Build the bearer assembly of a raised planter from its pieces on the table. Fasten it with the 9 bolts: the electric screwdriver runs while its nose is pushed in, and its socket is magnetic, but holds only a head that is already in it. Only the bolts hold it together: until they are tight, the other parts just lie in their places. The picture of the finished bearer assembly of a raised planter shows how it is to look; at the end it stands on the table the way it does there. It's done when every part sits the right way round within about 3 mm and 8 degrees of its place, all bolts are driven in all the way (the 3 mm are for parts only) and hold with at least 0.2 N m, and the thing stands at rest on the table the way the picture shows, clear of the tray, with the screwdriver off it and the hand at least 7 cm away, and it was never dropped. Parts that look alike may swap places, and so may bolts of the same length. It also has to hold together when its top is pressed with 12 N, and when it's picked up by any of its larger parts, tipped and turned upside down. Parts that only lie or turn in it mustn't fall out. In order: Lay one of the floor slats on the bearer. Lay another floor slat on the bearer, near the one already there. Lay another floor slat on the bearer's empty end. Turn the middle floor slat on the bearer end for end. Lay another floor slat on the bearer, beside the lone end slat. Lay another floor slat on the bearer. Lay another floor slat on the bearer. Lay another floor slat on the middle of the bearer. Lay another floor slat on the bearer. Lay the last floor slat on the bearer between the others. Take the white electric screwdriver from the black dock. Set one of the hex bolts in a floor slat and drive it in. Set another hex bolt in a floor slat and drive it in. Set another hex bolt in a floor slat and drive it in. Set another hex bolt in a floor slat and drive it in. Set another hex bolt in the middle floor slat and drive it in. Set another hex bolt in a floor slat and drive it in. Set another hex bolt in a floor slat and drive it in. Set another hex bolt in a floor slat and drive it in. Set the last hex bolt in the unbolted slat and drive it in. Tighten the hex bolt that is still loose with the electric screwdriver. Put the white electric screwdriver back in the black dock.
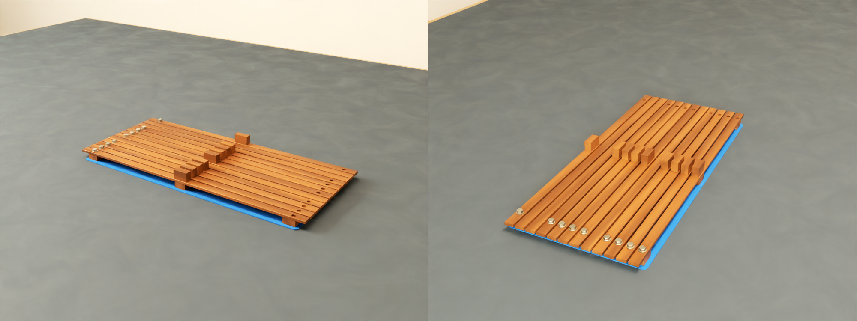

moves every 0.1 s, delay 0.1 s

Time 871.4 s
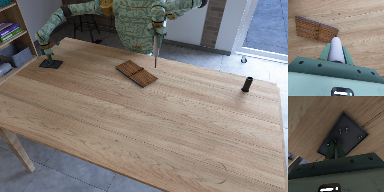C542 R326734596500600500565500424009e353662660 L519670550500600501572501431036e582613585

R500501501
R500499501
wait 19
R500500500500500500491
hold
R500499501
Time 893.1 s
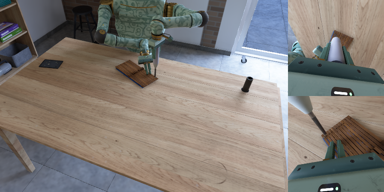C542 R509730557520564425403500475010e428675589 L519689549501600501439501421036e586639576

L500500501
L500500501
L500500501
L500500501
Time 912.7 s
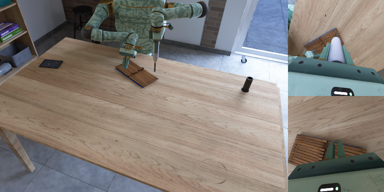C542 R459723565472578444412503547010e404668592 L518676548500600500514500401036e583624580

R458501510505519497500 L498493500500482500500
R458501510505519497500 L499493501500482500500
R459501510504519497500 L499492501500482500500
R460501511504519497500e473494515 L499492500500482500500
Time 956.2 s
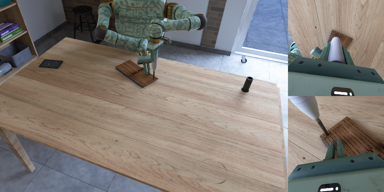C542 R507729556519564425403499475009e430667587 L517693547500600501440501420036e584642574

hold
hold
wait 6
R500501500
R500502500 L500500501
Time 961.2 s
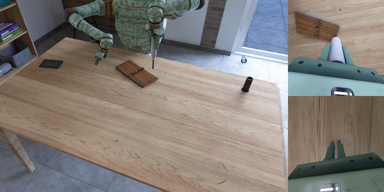C542 R411724579457590507521502598009e375647609 L515669545500600501572501431036e577615582

R473500509498519497500
R473500508498519497500
R472499507498518497500 L500498501
R472499508498518497500
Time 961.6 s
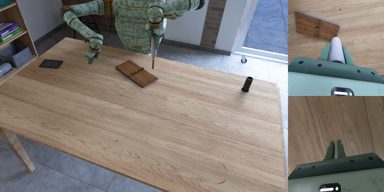C542 R400725582466593516548503588009e367647620 L515669545500600501572501431036e577615582

R473500508498519497500
R473500508497519497500
R473500508497518497500
R473500508497518498500
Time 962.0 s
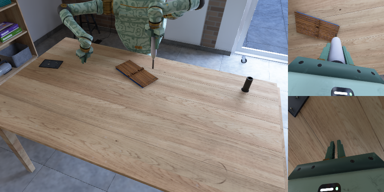C542 R386725586477595521572503569009e360648631 L515669545500600501572501431036e577615582

R473500507497519498500
R473500506497519498500
R472499506497518498500
R472499507497518499500
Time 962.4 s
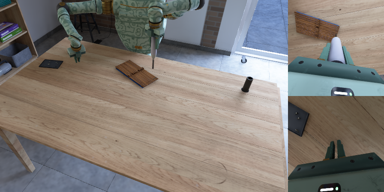C542 R376725588485596522587502549009e357650640 L515669545500600501572501431036e577615582

R472499507496519499500
R472499506496519499500
R472500506496518499500
R472500506496518500500
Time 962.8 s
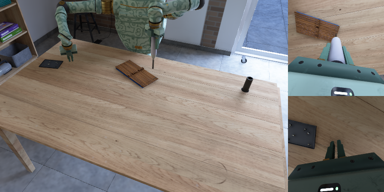C542 R362725591494598520598502520009e354651649 L515669545500600501572501431036e577615582

R472500506496519501500
R472500506496519501500
R472500506496518500500
R472500505496518500500
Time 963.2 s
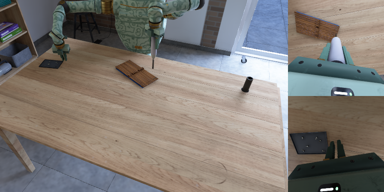C542 R352725593498599516600503495009e353653655 L515669545500600501572501431036e577615582

R472499505496518501500
R472499506496518502500
R472499506496519502500
R471499505496519502500
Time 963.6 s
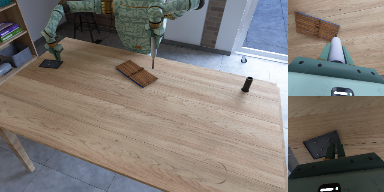C542 R338725595501600509594503465009e353653658 L515669545500600501572501431036e577615582

R471500505496518501500
R472500505496518501500
R472500506496518502500
R472500506496518502500
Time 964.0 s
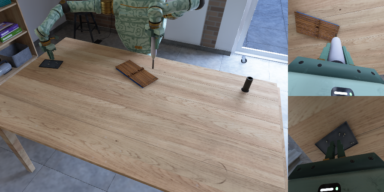C542 R327725596501600504582501443009e353654660 L515669545500600501572501431036e577615582

R479504505497514502500
R488509503498508501500
R496508501
hold
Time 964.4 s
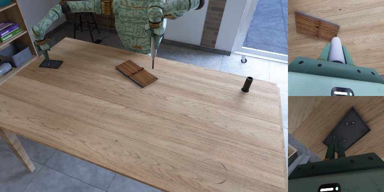C542 R320728598500600500571500430009e353655659 L515669545500600501572501431036e577615582

hold
R500499501
hold
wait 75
R500501501500501500500
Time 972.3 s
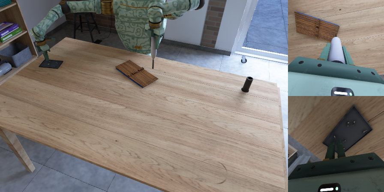C542 R320728598500600500572500430009e353655659 L515669545500600501572501431036e577615582

R501503501500503500500
R501505501500503500500
R501505502500503500500
R500504502500503500500
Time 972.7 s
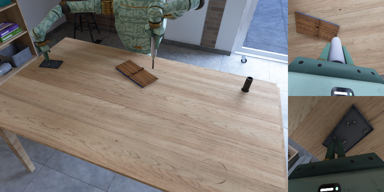C542 R320731598500600501568500427009e353655659 L515669545500600501572501431036e577615582

R500504502499503500500
R500504501499503500500
R501504502500503500500
R501504501500503500500
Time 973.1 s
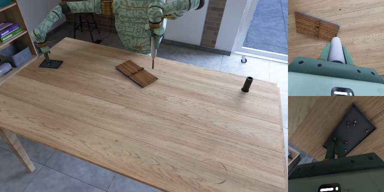C542 R320732599500600500565500424009e353655659 L515669545500600501572501431036e577615582

R501503501
R500502501500501500500
R500501501500501500500
R500501501
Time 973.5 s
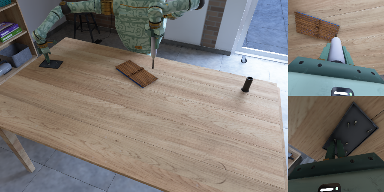C542 R320734599500600500564500423009e353656659 L515669545500600501572501431036e577615582

R501501501
R500501501
R500501501
R500501501
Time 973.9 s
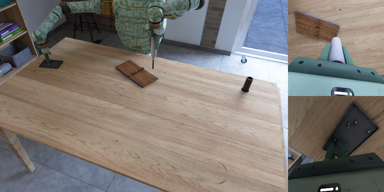C542 R320734599500600500564500423009e353656659 L515669545500600501572501431036e577614582

R500499501
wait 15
R500500500500500500491
hold
R501499501
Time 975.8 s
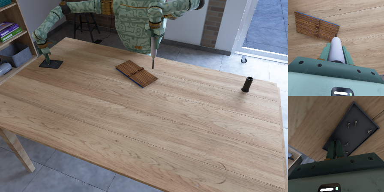C542 R320734599500600500564500423002e353656659 L515669545500600501572501431036e577614582

R501494501
R500485500
R505481499501497500500
R514481498503492499500
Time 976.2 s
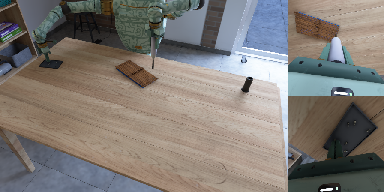C542 R320730599500600500564500423002e353655660 L515669545500600501572501431036e577614582

R522487496504487498500
R526494495505484498500
R528498495506482498500
R529499495506482497500
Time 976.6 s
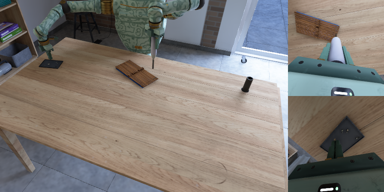C542 R330726597501600507578503437002e353654659 L515669545500600501572501431036e577615582

R529500495506482497500
R529500495506482498500
R529499494506482498500
R528499494505482497500
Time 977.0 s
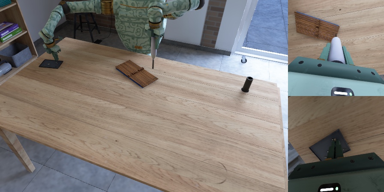C542 R342726595501599516592505461002e353654654 L515669545500600501572501431036e577614582

R528499494505482497500
R528499495506482498500
R528499495506482499500e503495481
R528500495506482499500
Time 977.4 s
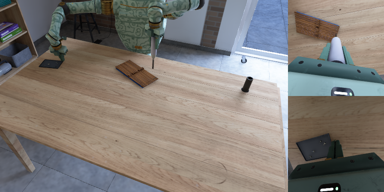C542 R354726592499597524599504487002e355653648 L515669545500600501572501431036e577615582

R527499494506482499500
R527499495506482500500
R527499495505482501500
R527499495505482501500
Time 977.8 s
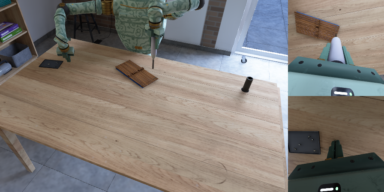C542 R366726590491595531599505515002e357652639 L515669545500600501572501431036e577615582

R527498494506482501500
R527498494506482501500
R527498493505483502500
R526499493505483503500
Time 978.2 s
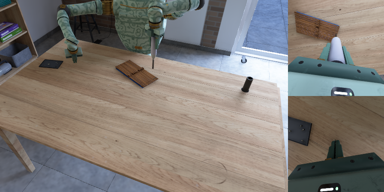C542 R377726587480591535591504541002e361651629 L515669545500600501572501431036e577615582

R526499493505482503500
R526499493505482503500
R526498493504482503500
R526498493504482504500
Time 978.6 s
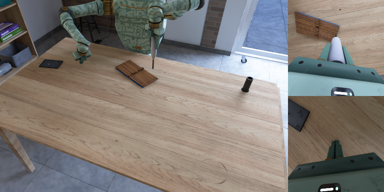C542 R388725584466588535577504564002e368650617 L515669545500600501572501431036e577615582

R526499493504482504500
R527499493504482504500
R527498492503482504500
R526498492503482505500
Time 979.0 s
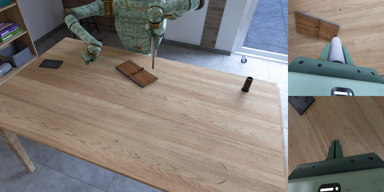C542 R401725580451583527554504584002e378649607 L515669545500600501572501431036e577615582

R527499492503482505500
R527499492502482505500
R527499492502482505500
R527498491502482505500
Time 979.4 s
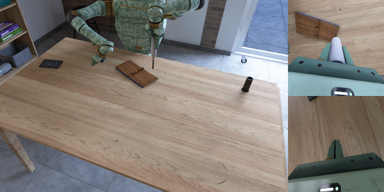C542 R411725577440578517532504595002e390649597 L515669545500600501572501431036e577615582

R527498491501482505500
R527499491500482505500e528504486
R527499490500482506500
R528498490500482506500
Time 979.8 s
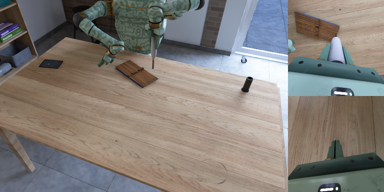C542 R423724572431572501506504600002e402649591 L515669545500600501572501431036e577615582

R528498490499482506500
R527498490499482506500
R527498490499482505500e525506493
R528498489498482505500
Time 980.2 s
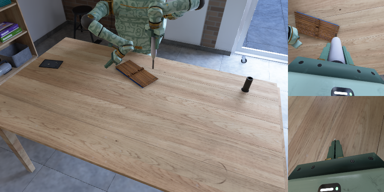C542 R435724568427566481479504598002e415651587 L515669545500600501572501431036e577615582

R529498489498482505500
R529498490498481506500
R529498490497481505500e521509498
R530498489497482505500
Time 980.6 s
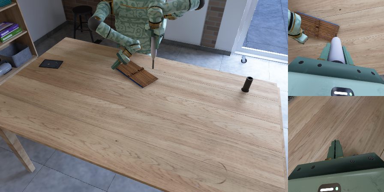C542 R448723563430559460453504588002e425653586 L515669545500600501572501431036e577615582

R530498489497482504500e522504499
R530498490496481504500
R531498490496481504500
R531499491496482504500
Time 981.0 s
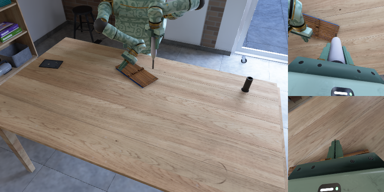C542 R461722558440552439431504572002e433656586 L515669545500600501572501431036e577615582

R531499491495482503500
R531498491494481503500
R531497491494481503500e502519502
R532498491495481502500
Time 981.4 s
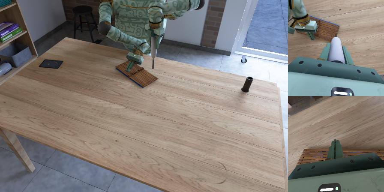C542 R476722554458543420412504548002e437662586 L515669545500600501572501431036e577615582

R532498490494482502500e500518503
R532498491494482502500
R532498492494481502500
R532498492494481501500e504501500
